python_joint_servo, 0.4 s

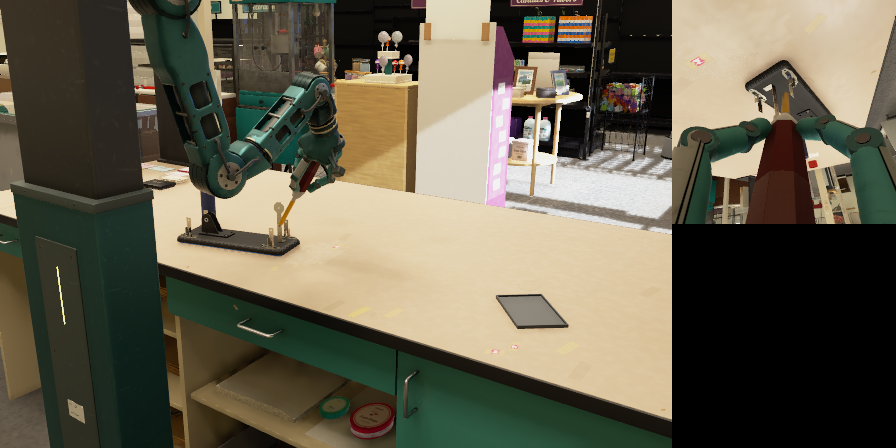R joints 15 8 122 6 -103 -131, 439 3 192, 8 55 -83, -63 67 39, 25, tips 0 -22 152, 19 11 152, -16 10 152. Torso joints 728. Base. Camera -717 -969 543, 76 58 -28, 60 -80 -1
arm.servo_j([0.254, 0.143, 2.128, 0.109, -1.797, -2.290])
arm.gripper.move(0.025)
arm.move_thumb(0.000, -0.022, 0.152)
arm.move_index(0.019, 0.011, 0.152)
arm.move_middle(-0.016, 0.010, 0.152)
torso.move(0.728)
base.move(0.000, 0.000, 0.000)

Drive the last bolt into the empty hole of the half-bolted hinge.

arm.servo_j([0.007, 0.187, 2.176, -0.122, -1.823, -2.414])
arm.gripper.move(0.010)
arm.move_thumb(-0.002, -0.002, 0.143)
arm.move_index(-0.011, 0.007, 0.138)
arm.move_middle(0.017, -0.010, 0.124)
